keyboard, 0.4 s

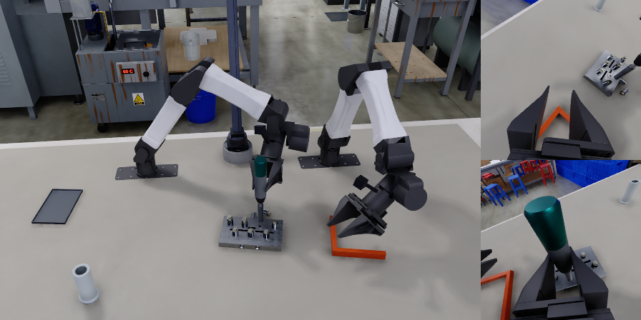R 41 690 854, -24 47 -85, -96 -1 27, 30. L 220 737 751, -69 64 -35, -44 1 90, 40. Camera 847, -1 58 81, 100 1 0

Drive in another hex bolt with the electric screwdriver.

R> d1 r19 s2 k4 x10
